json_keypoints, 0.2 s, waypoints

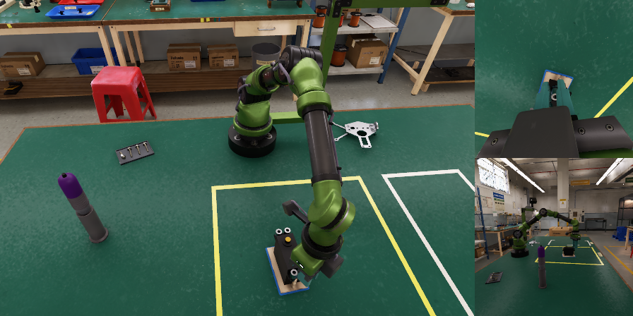R 536 45 84, 0 0 -100, 57 -82 0, 13. Camera 801 -128 683, -73 7 -68, 9 100 0
{"arm": {"points": [535.8, 44.9, 204.4, 526.0, 58.7, 84.4, 545.1, 31.3, 84.3]}}

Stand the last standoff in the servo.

{"arm": {"points": [535.9, 44.8, 204.5, 521.6, 64.6, 84.6, 549.6, 25.2, 84.5]}}
